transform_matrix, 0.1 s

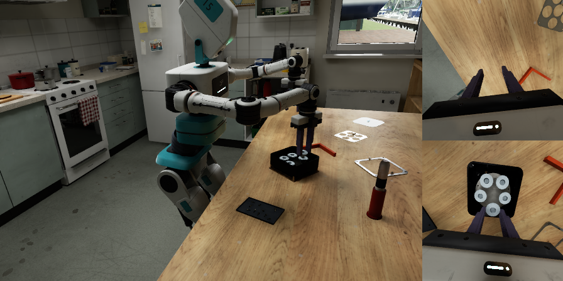R 530 -49 115, 0 4 -100, 63 78 3, 41. L 423 391 165, 0 0 -100, 96 -26 0, 54. Base. Camera 602 -1221 650, -36 85 -39, 93 37 -5
right matrix: -0.776 0.631 -0.003 0.530 0.630 0.776 0.036 -0.049 0.025 0.026 -0.999 0.115; gripper: 0.041
left matrix: 0.263 0.965 0.004 0.423 0.965 -0.263 -0.002 0.391 -0.001 0.005 -1.000 0.165; gripper: 0.054
base: 0.000 0.000 0.000

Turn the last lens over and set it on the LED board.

right matrix: -0.801 0.599 0.005 0.531 0.599 0.801 0.008 -0.049 0.001 0.009 -1.000 0.090; gripper: 0.001
left matrix: 0.264 0.965 0.004 0.423 0.965 -0.264 -0.003 0.390 -0.002 0.005 -1.000 0.165
